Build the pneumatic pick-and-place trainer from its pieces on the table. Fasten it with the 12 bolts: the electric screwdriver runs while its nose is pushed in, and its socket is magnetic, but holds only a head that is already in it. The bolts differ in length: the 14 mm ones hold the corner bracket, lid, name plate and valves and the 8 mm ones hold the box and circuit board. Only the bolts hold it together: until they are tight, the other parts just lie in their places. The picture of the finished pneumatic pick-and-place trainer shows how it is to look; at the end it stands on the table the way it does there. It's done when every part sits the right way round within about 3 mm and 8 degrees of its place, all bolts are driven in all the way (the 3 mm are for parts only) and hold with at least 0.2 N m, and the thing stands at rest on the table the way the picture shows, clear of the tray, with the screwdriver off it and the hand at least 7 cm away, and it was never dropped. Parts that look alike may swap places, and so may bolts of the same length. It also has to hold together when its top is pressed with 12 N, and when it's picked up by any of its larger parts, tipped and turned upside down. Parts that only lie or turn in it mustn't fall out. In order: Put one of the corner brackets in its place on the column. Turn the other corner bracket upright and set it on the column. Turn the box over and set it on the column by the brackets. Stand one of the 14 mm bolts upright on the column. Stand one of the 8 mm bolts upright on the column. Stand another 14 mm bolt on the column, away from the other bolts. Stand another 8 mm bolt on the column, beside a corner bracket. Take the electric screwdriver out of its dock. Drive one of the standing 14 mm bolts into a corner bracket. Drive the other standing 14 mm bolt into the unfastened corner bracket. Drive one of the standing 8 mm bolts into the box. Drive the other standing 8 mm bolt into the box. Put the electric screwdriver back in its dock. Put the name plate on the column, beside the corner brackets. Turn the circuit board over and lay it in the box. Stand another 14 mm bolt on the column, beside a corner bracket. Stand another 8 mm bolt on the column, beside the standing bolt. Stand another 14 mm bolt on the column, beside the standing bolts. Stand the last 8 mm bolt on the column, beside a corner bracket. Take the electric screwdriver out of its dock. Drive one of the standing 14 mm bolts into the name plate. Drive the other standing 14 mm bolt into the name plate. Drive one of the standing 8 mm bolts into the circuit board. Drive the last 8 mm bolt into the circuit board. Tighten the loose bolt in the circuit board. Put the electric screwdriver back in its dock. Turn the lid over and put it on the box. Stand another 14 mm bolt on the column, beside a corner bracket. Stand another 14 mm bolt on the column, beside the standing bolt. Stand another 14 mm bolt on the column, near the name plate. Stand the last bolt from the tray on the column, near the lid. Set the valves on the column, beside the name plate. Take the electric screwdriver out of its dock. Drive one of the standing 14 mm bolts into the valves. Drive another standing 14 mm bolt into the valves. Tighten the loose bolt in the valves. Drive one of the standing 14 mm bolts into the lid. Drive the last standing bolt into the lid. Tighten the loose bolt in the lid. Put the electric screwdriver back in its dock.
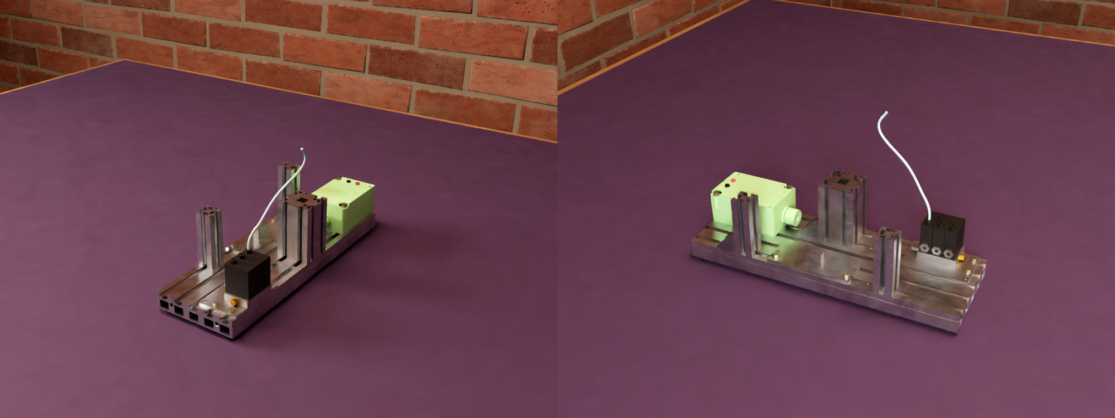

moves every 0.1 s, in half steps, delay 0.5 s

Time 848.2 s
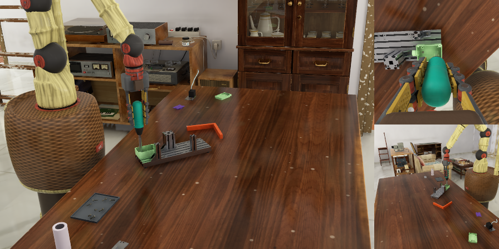C523 R448660641500600499409499459036e386512672

hold
R499496502
hold
hold
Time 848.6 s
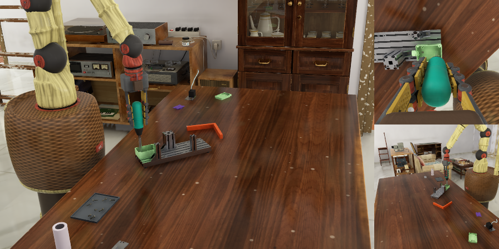C523 R448661641500600500409500459036e386512672

hold
hold
hold
hold
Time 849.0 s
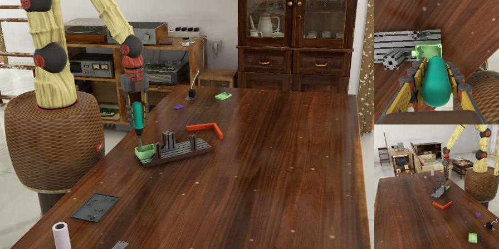C523 R448661641500600500409499459036e387512672

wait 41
R498498499
hold
R497496501
hold
hold
hold
hold
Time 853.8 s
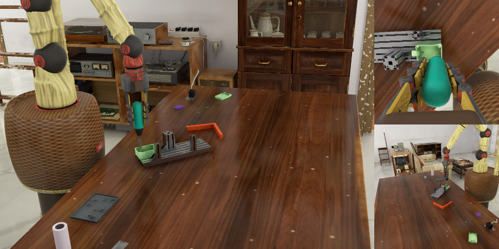C523 R448661641499600500409499459036e387513672

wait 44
R500496500
hold
R499496502
hold
hold
R496496502
